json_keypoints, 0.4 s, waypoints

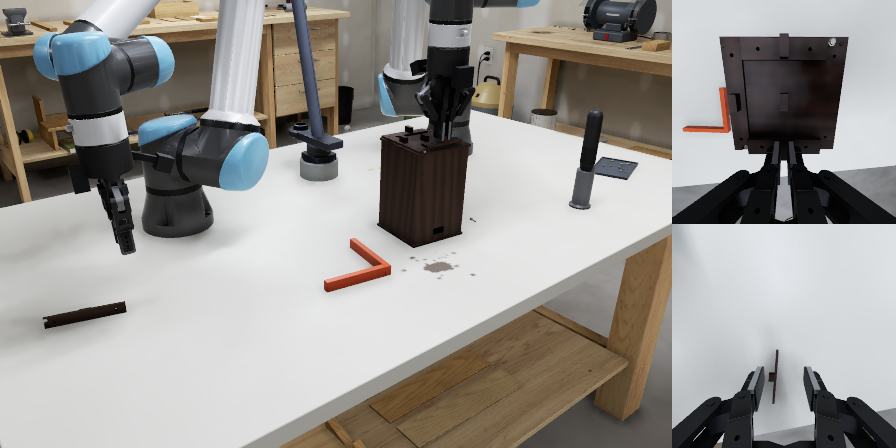R 343 -622 141, 7 4 -100, 98 -17 6, 44. L 453 -35 235, 0 0 -100, 12 99 0, 7. Camera 1212 -871 544, -72 55 -42, 61 79 0
{"right": {"points": [335.2, -626.7, 260.4, 312.0, -617.0, 138.8, 375.0, -627.7, 142.7]}, "left": {"points": [452.3, -35.9, 355.5, 454.2, -22.2, 235.5, 451.1, -48.6, 235.4]}}

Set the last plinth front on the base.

{"right": {"points": [329.2, -651.9, 233.8, 299.0, -642.8, 113.7, 360.8, -659.5, 113.9]}, "left": {"points": [452.3, -35.9, 355.6, 453.7, -25.4, 235.6, 451.4, -45.3, 235.5]}}
